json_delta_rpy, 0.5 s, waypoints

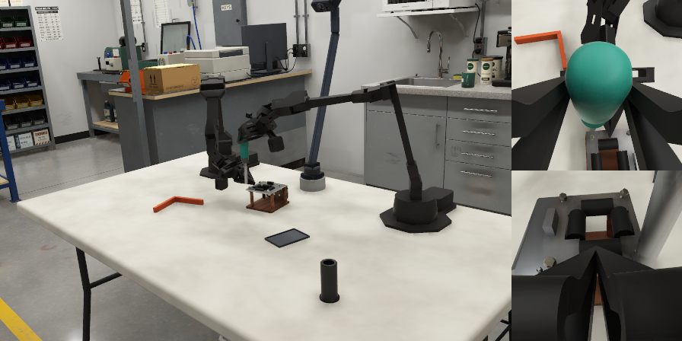R 271 -52 83, -14 87 -47, 99 16 0, 0. L 300 -50 244, 4 -78 -62, -100 -5 0, 34. Camera 1430 1217 632, -65 -70 -28, -72 69 -6

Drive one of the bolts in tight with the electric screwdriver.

{"left": {"position": {"x": 0.6, "y": 11.0, "z": -6.8}, "rotation": {"roll": 0.1, "pitch": 0.1, "yaw": 0.1}, "grip": 0.36}}
